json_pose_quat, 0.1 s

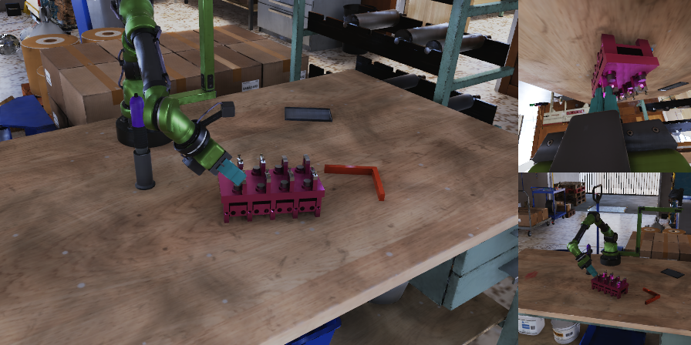R 506 -5 117, 6 67 -74, -100 6 -2, 6. Camera 1270 -463 631, -72 49 -49, 55 84 2
{"arm": {"position": [0.506, -0.005, 0.117], "rotation": [0.267, -0.642, 0.679, 0.238], "gripper": 0.006}}

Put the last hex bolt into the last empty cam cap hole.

{"arm": {"position": [0.507, -0.004, 0.115], "gripper": 0.000}}
